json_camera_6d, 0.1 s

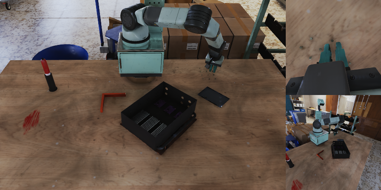R 438 -161 1454, 15 51 85, 89 31 -34, 14. Camera 897, 0 -74 -67
{"arm": {"position": [0.438, -0.161, 1.454], "rotation": [0.437, -0.805, 0.402, 0.887, 0.311, -0.341], "gripper": 0.014}}

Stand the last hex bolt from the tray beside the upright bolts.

{"arm": {"position": [0.429, -0.150, 1.434], "rotation": [0.464, -0.781, 0.419, 0.874, 0.327, -0.358], "gripper": 0.017}}
